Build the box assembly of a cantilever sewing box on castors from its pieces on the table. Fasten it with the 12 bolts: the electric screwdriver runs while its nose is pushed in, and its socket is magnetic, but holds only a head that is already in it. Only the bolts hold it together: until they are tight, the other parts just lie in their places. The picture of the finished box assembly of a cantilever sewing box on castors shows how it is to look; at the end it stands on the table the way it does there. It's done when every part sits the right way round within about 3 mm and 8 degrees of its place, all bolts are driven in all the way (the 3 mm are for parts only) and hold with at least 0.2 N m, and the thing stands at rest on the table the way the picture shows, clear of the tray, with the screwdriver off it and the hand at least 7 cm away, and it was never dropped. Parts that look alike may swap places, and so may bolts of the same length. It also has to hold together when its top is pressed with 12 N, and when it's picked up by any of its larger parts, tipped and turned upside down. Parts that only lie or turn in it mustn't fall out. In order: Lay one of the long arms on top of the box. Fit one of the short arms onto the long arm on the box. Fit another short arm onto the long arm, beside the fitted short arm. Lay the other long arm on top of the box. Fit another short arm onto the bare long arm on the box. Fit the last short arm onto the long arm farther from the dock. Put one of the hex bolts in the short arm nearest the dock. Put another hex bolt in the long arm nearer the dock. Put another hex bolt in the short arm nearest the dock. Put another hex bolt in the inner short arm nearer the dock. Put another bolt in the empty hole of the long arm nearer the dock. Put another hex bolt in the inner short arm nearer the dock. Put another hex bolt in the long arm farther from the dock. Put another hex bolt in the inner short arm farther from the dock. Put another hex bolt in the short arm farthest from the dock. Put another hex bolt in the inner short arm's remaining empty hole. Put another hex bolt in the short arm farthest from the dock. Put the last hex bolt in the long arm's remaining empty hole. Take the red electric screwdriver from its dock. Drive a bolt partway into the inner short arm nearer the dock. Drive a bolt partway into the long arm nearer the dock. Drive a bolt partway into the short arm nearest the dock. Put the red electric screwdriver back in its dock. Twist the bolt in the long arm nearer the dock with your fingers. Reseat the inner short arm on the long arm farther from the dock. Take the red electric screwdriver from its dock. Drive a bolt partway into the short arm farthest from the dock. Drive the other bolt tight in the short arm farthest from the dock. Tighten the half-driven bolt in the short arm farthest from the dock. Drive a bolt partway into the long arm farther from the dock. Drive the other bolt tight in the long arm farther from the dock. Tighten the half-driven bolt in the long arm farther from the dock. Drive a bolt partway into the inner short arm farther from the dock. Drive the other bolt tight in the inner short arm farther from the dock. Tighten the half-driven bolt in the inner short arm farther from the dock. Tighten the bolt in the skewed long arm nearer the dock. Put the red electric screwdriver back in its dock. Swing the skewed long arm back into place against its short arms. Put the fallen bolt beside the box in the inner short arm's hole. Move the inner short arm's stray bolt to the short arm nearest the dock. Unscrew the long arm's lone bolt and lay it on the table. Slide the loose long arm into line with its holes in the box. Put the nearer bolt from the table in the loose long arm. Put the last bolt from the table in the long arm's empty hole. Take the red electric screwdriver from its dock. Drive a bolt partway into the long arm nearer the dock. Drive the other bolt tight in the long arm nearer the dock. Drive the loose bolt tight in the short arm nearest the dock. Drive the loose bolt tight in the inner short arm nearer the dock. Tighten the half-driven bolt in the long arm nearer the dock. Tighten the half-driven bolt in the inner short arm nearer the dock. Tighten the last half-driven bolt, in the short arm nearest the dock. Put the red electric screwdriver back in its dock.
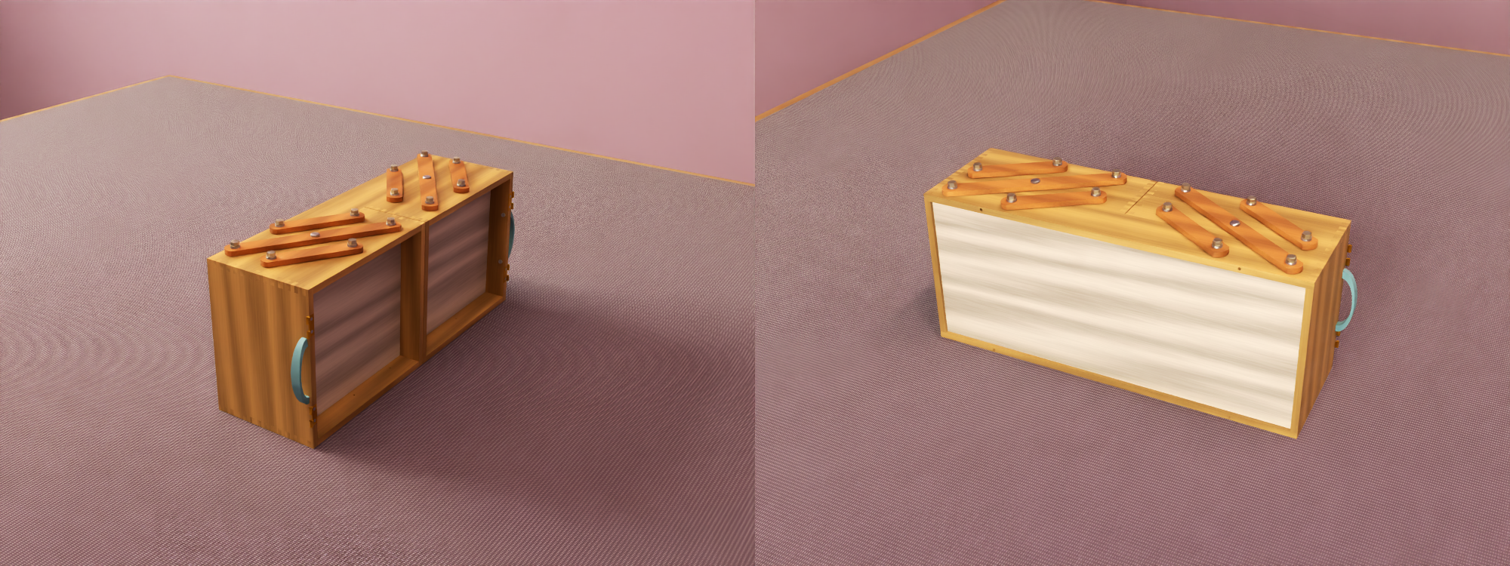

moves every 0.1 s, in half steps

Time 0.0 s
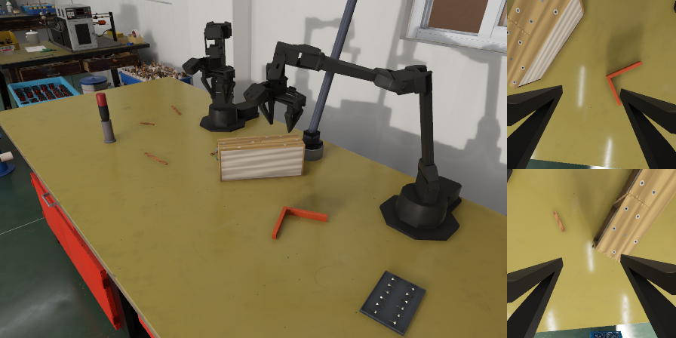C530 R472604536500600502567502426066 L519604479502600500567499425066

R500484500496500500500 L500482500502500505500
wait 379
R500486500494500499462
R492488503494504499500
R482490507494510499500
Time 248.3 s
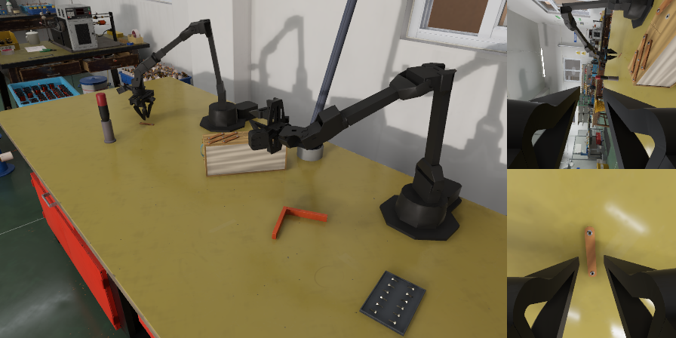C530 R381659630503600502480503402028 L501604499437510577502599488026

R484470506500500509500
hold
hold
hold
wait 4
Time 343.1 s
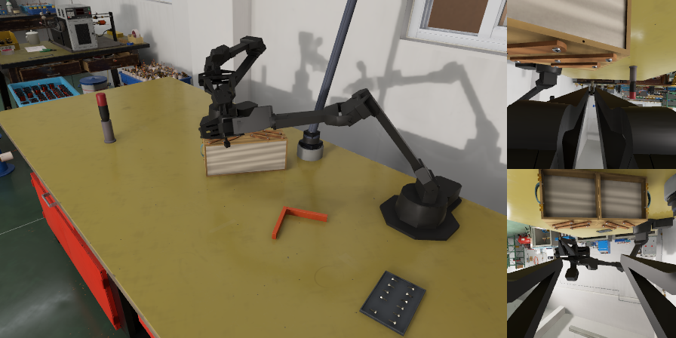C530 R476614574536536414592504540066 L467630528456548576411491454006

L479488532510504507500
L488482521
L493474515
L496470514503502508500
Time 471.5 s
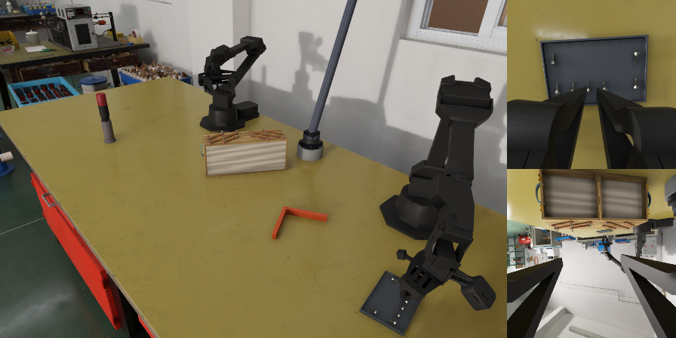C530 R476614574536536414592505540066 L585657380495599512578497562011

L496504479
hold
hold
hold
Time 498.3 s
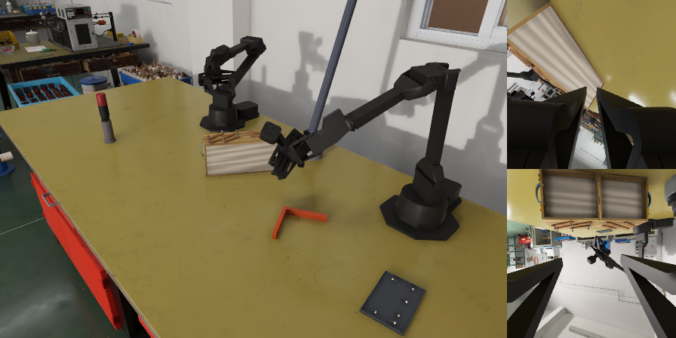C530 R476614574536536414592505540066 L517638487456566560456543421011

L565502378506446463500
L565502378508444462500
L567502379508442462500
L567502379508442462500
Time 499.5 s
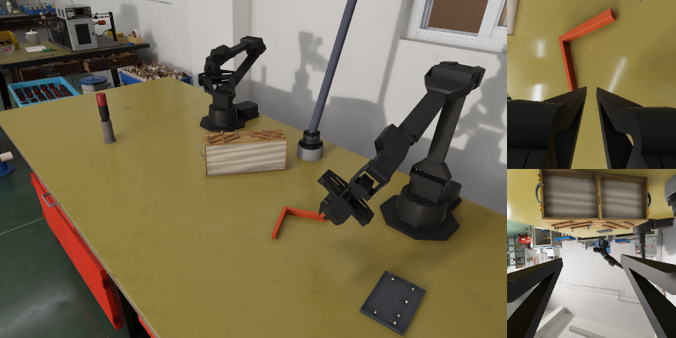C530 R476614574536536414592505540066 L549646430464588529571547447011

L569508371506430468500
L565506374506430468500
L562506375505428469500
L561506374505428469500
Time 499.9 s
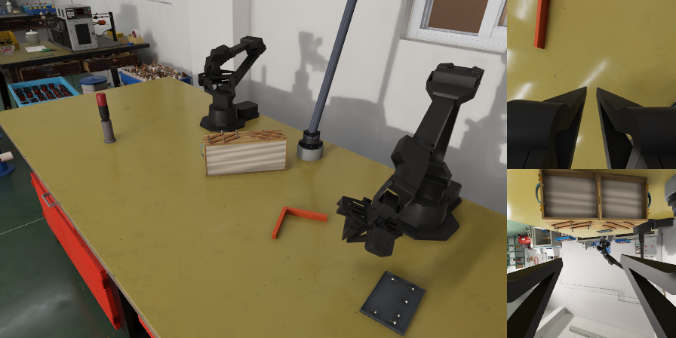C530 R476614574536536414592505540066 L559648414471593522591534477011

L563506373502428470500
L563506373502426470500
L564506375502426470500
L564506377501428472500
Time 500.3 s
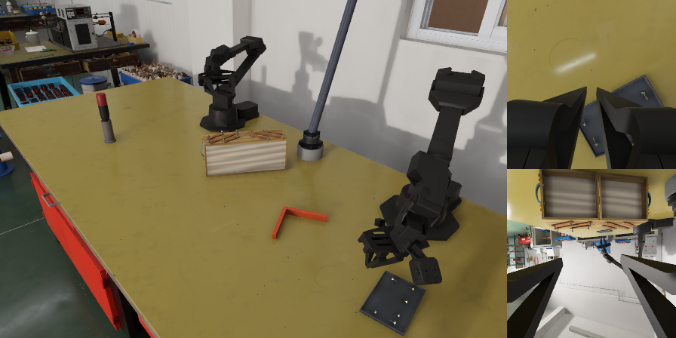C530 R476614574536536414592505540066 L569651395481597516597516519011

L560510385501434474500
L554516399499444478500
L543520418497456483500
L531524441497468488500
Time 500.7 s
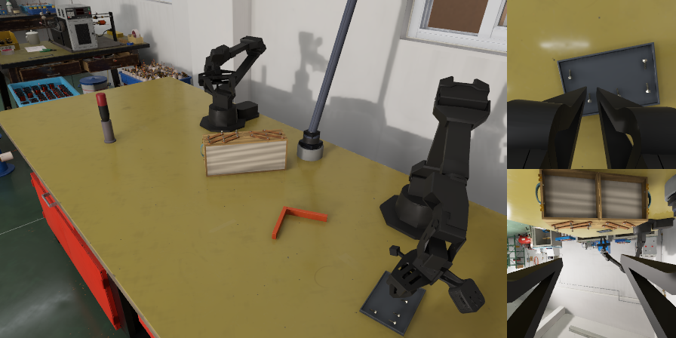C530 R476614574536536414592505540066 L580656378492599513584500555011

L517520457496480494500
L505512469
L500502476
L498496479493496501500
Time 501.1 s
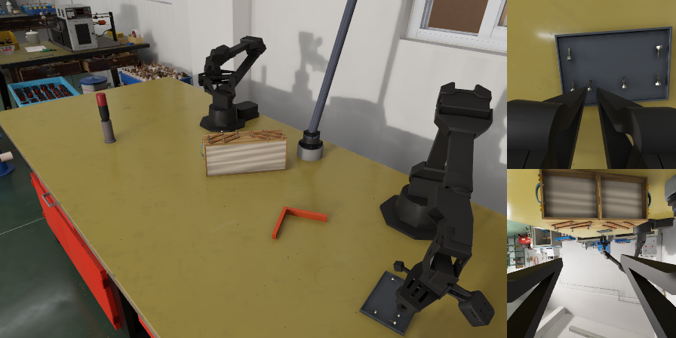C530 R476614574536536414592505540066 L582660375494599513579497561011

hold
hold
hold
L499488488
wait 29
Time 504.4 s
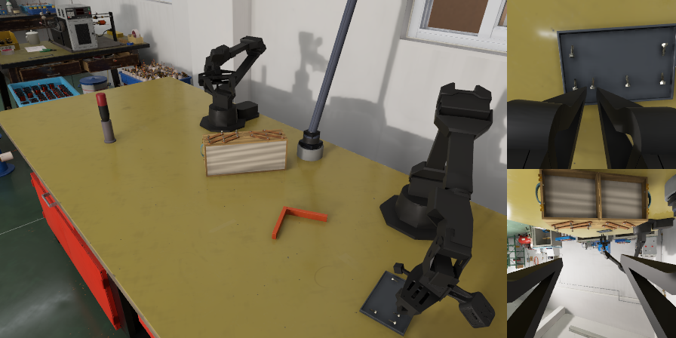C530 R476614574536536414592505540066 L582660374494599512579498562011

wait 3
L497492492497498501500
L496500498
L495508502500498500500
L493516506
L492520508502498501500
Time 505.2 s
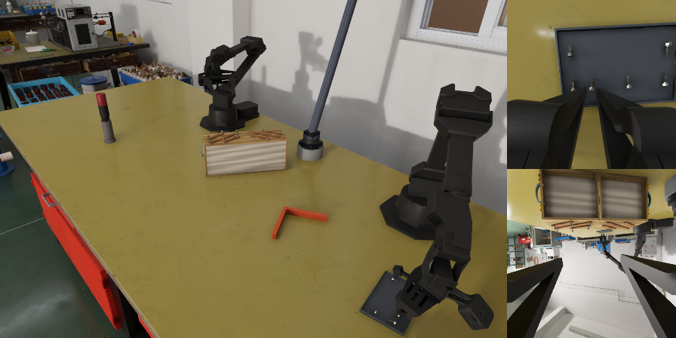C530 R476614574536536414592505540066 L582663374494599512578497562011

L490518507
L491514505
L494508504499502502500
hold
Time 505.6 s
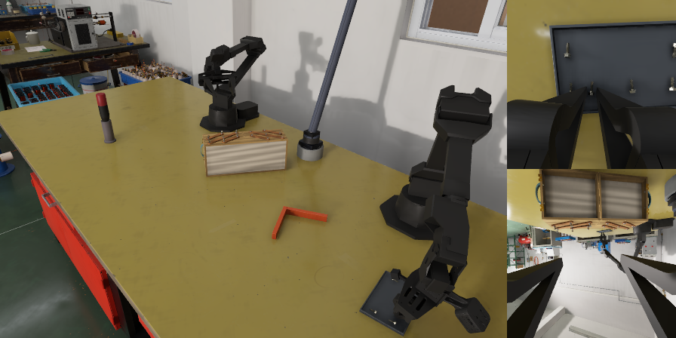C530 R476614574536536414592505540066 L582665375494599513578497563011

L495500502499502502496
hold
hold
hold
hold
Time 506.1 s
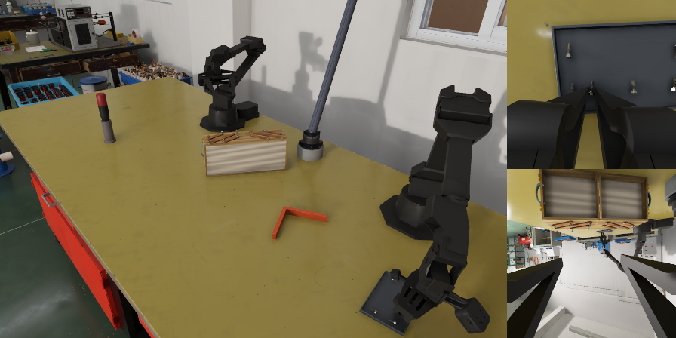C530 R476614574536536414592505540066 L581665374493599512578498563007

L498500504500502500497
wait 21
L496490500497502501500
L492474492495502502500
L491462491492502503500
L488452492491504505500
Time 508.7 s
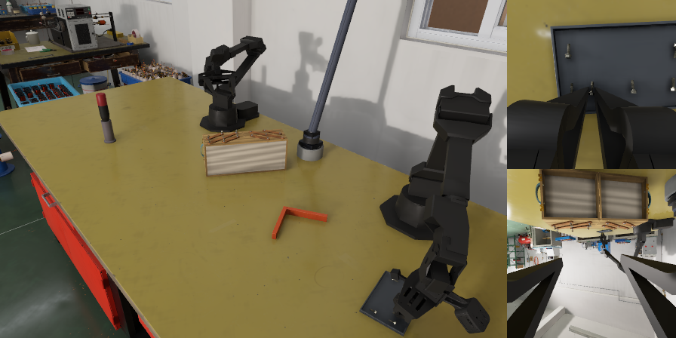C530 R476614574536536414592505540066 L581665375494599513578497562006

L479444497490510507500
L469442510491518511500
L454444530491530516500
L442448551488540521500
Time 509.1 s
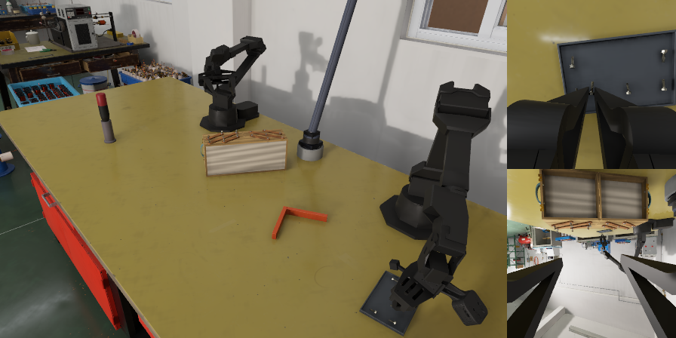C530 R476614574536536414592505540066 L579661376492599511581500558006

L429456571489552526500
L417460583486562531500
L412462594486566536500
L411462601486568537500
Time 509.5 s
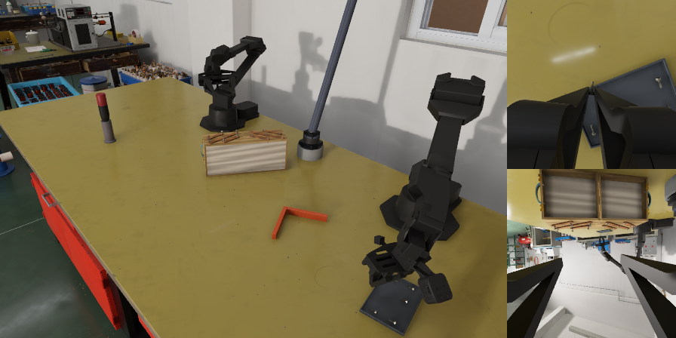C530 R476614574536536414592505540066 L568656389481597512595515527006

L414462604484566537500
L416460605484566537500
L418460606484564537500
L419460608484564537500
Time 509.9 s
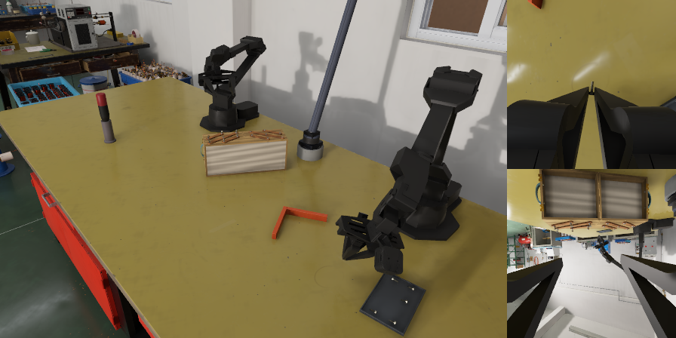C530 R476614574536536414592505540066 L555652405468594515593534488006

L421462609484562537500
L422462612484560537500
L425462613483560538500
L428462617483558538500
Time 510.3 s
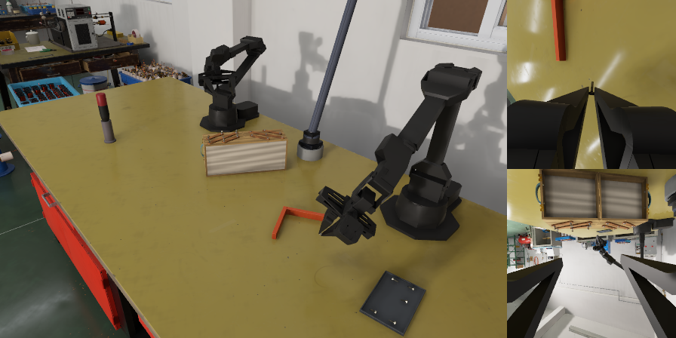C530 R476614574536536414592505540066 L543649423458588521576547454006

L432460619483556538500
L432460619485554539500
L434458619485554539500
L435460620485552539500
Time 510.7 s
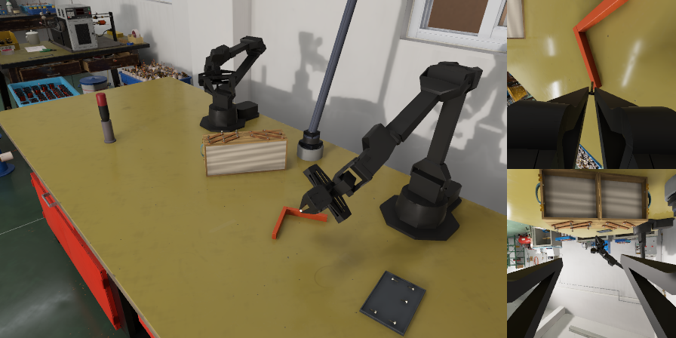C530 R476614574536536414592505540066 L533645441449581529547554430006

L436458623485552539500
L437456627484550541500
L439456628484550541500
L441456627484548541500
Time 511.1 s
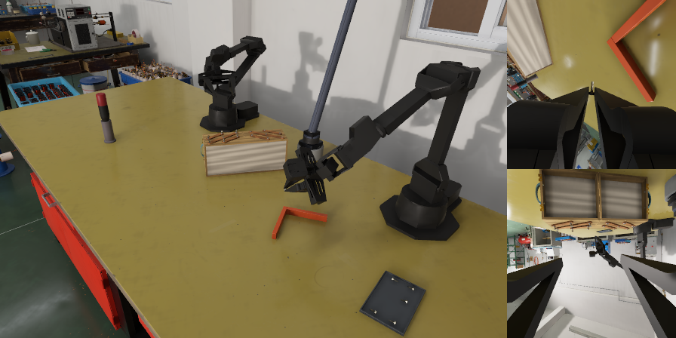C530 R476614574536536414592505540066 L524641461444574538513553416006

L443454628487546540500
L444452626487544540500
L445452629486544542500
L448452630486544542500
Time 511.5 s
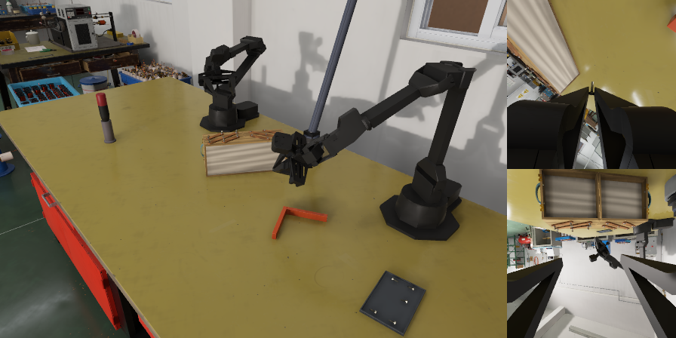C530 R476614574536536414592505540066 L517637481441566547480544413006

L451452634488542543500
L455452635488540541500
L457454636488540541500
L459454637488540541500
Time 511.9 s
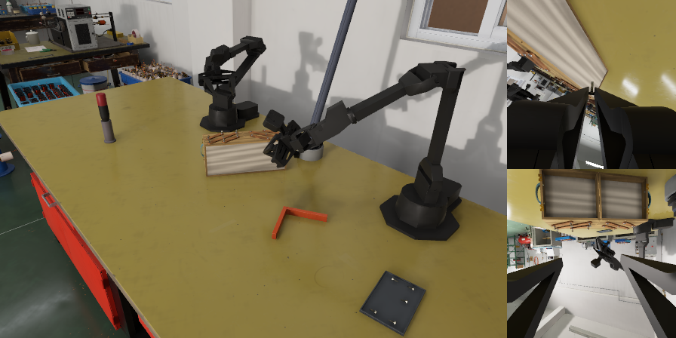C530 R476614574536536414592505540066 L511632501441558556451530418006

L460454638490538542500
L463452637490536542500
L468454637490536542500
L471454638491534540500
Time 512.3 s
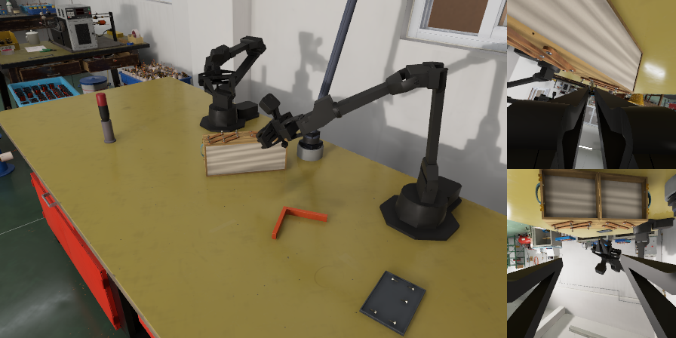C530 R476614574536536414592505540066 L506629522443550565430511430006

L475460629492532538500
L481466616494528532500
L487478593497522527500
L491490568498516519500
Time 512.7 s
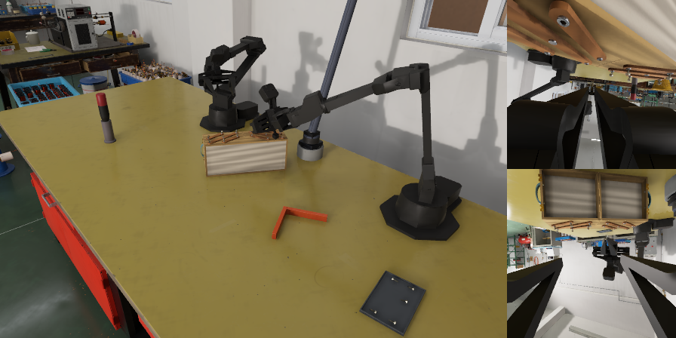C530 R476614574536536414592505540066 L504627540447545571418495442006

L493496545501510513500
L492494527
L491486516503502508500
L491480511
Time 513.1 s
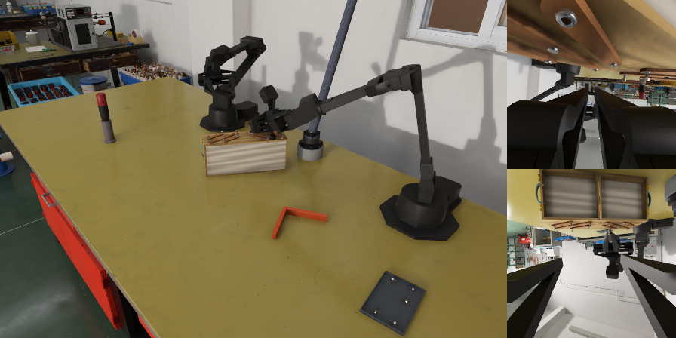C530 R476614574536536414592505540066 L503630545448544573416491446006

L491476509
hold
hold
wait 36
L493476506505500504500
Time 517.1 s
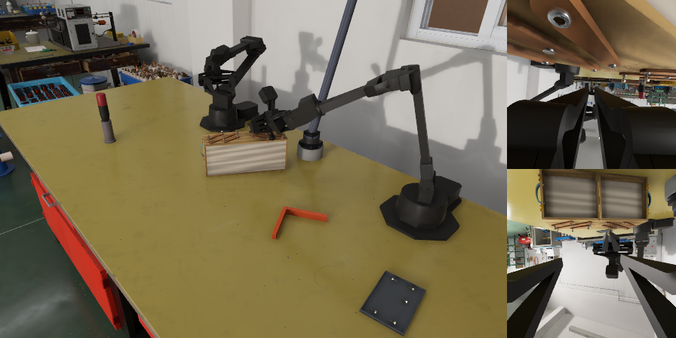C530 R476614574536536414592505540066 L503630545448544573417491446006

L491480505505500502500
L489484504506500501500
L489490504504500500500
L488492501
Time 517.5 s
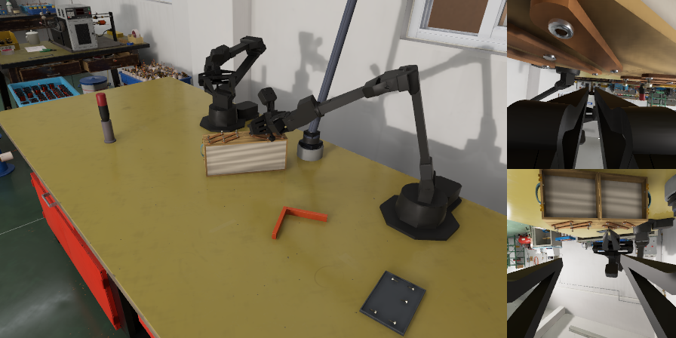C530 R476614574536536414592505540066 L503632546449544574416493446006

L491496500504498502500
L492496499504500502500
L495496498
L495496498
